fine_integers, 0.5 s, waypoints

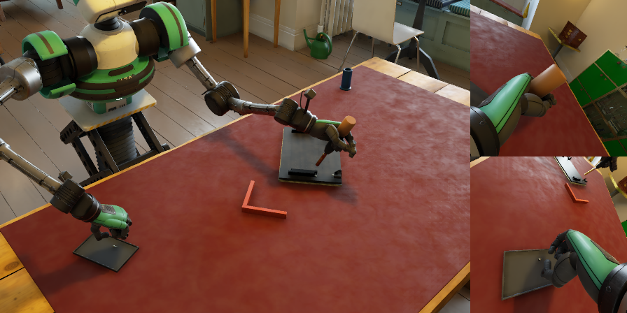R 499 -291 807, -10 -7 -99, 18 98 -9, 6, tips 18 32 106, 18 62 108, 7 43 74, -10 41 66, -21 39 60. L 775 341 938, 90 -15 -41, -12 -99 9, 0, tips 15 -49 121, 23 -43 123, 5 -46 123, -9 -33 64, -21 -36 65. Base. Camera 1409 -653 1720, -62 54 -58, 66 75 0
49854,-29144,80655,-2874,-30286,1277,553,1760,3217,10628,1785,6202,10760,653,4338,7431,-996,4051,6565,-2129,3881,5962,77541,34067,93770,25231,-822,16206,0,1468,-4945,12056,2306,-4349,12318,507,-4620,12328,-917,-3296,6403,-2127,-3620,6526,0,0,0

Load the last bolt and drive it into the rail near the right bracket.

49801,-29042,80637,2931,-30016,1600,546,1765,3206,10632,1741,6193,10756,649,4339,7442,-1000,4046,6547,-2072,3913,5895,77532,34073,93942,25275,-832,16144,0,865,-6239,11355,1829,-3294,11751,487,-3434,11519,-920,-3697,6034,-2081,-3935,5855,5,-13,1
